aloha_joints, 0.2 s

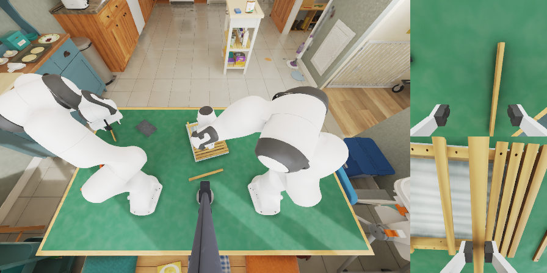R joints 103 17 -48 144 26 27 103, 351 -7 864, 1 -1 -100, -94 -33 0, 15. L joints -51 26 12 127 -10 34 5, 476 682 825, -9 -7 -99, -59 81 0, 80. Head 0 60. Camera -93 0 1656, 50 0 -87, 0 -100 0
[-0.884, 0.459, 0.213, 2.212, -0.176, 0.595, 0.093, 1.00, 1.794, 0.294, -0.837, 2.520, 0.459, 0.470, 1.789, 0.19, -0.001, 1.048]

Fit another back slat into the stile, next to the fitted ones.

[-0.884, 0.460, 0.213, 2.212, -0.176, 0.596, 0.093, 1.00, 1.738, 0.354, -0.760, 2.508, 0.553, 0.446, 1.777, 0.14, -0.002, 1.049]
